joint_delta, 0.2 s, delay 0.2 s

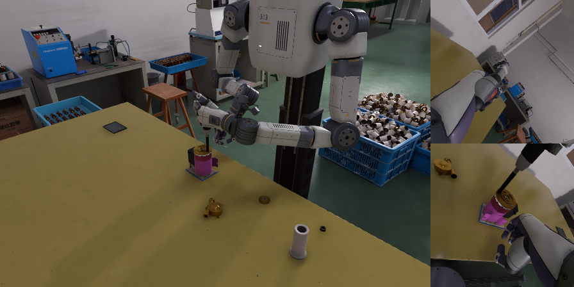R joints -10 28 -59 128 -32 -94 80, 271 -107 81, 0 0 -100, 94 -35 0, 5, tips 18 33 106, 18 61 108, 6 44 74, -10 40 66, -21 39 59. L joints 6 13 -37 103 105 -44 5, 360 -125 294, -51 -86 9, -86 50 -9, 0, tips 66 -95 80, 22 -47 81, 5 -44 79, -12 -37 74, -29 -42 74. Torso joints 810. Base. Camera 1029 655 712, -59 -63 -50, -73 69 -2

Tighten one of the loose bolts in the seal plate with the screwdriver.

R500500500500501500499501t500501500i499500500m500500500r500500500l500500500 L497499503494506496494500t498499500i499499496m500499496r500498496l500500500 B500500500
